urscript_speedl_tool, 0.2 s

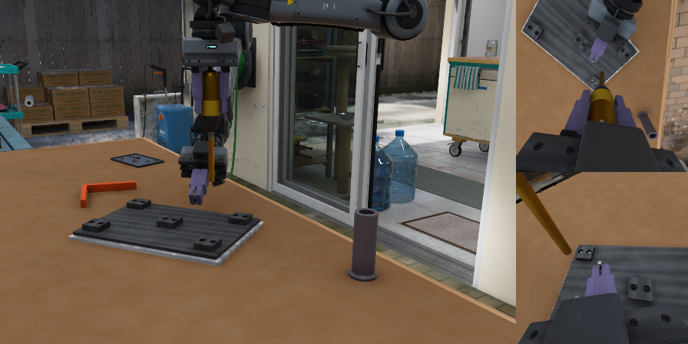R -120 320 1017, -8 49 -87, -99 1 10, 2. L -86 139 990, 0 100 -1, 98 0 20, 35. Base. Camera 400, 0 26 97, 100 -1 0

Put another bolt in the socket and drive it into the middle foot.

speedl(in_tool([0.013, -0.001, -0.021, -0.04, 0.18, 0.01]), a=5) # right
rq_move(254) # right
speedl(in_tool([0.045, 0.018, -0.003, 0.00, -0.02, 0.20]), a=5) # left
rq_move(185) # left
set_base([0.000, 0.000, 0.00])
